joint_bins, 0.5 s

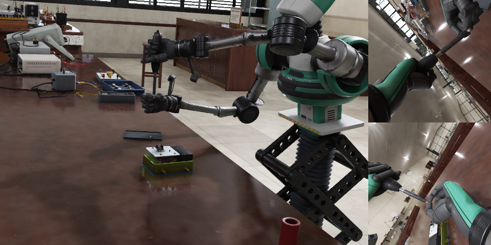R joints 16 18 -1 93 113 -38 11, 591 -153 184, 21 95 24, 98 -21 0, 0, tips 18 40 106, 19 53 108, 7 44 64, -10 43 57, -22 41 52. L joints 119 11 -111 88 14 -28 10, 653 -155 333, 99 -8 -10, 9 98 15, 0, tips 35 -64 103, 20 -39 66, 5 -38 66, -10 -34 62, -22 -32 59. Torso joints 211. Base. Camera 1105 1400 540, -37 -89 -26, -93 36 8

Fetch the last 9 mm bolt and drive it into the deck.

119 124 127 143 117 152 133 0 128 128 128 128 128 128 128 128 128 128 128 128 128 128 128 128 128 128 128 128 128 128 0 128 128 128 128 128 128 128 128 128 128 128 128 128 128 128 128 128 128 128
